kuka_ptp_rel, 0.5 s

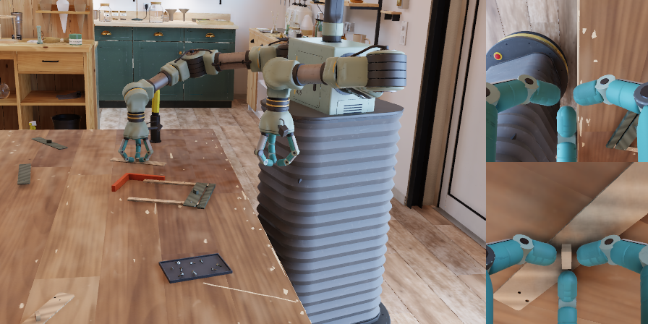R joints 81 47 -102 72 -114 83 113, 559 -382 5, 0 0 -100, 37 93 0, 21, tips 0 -19 133, 16 9 133, -16 10 133. L joints 116 62 -116 131 -112 96 49, 368 290 176, 0 0 -100, 97 22 0, 14, tips 0 15 133, 13 -8 133, -13 -8 133. Torso joints 319. Base. Camera 1088 1594 644, -41 -86 -30, -91 42 4

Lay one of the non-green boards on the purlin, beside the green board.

R: PTP_REL {A1 -0.22, A2 0.17, A3 0.03, A4 0.14, A5 -0.05, A6 -0.23, A7 0.10}
R: GRIP(11.6)
R: SET_thumb({thumb_x 0.0, thumb_y 6.7, thumb_z 0.4})
R: SET_index({index_x -4.2, index_y -3.2, index_z -0.2})
R: SET_middle({middle_x 4.2, middle_y -3.2, middle_z -0.2})
